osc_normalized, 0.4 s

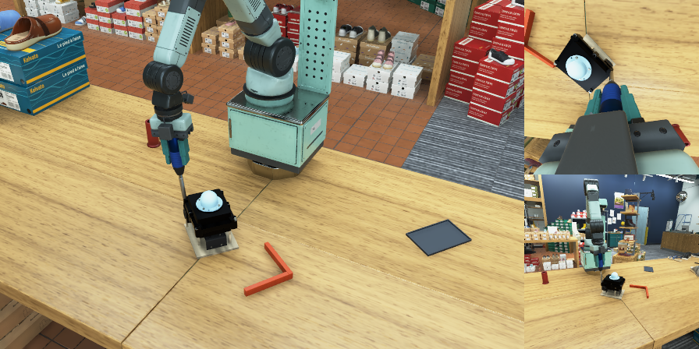R 409 -83 226, 1 8 -100, 26 -96 -8, 33. Camera 1320 669 973, -72 -40 -57, -48 88 0

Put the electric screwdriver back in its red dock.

[-0.009, -0.057, 0.059, -0.029, 0.003, -0.025, 0.99]
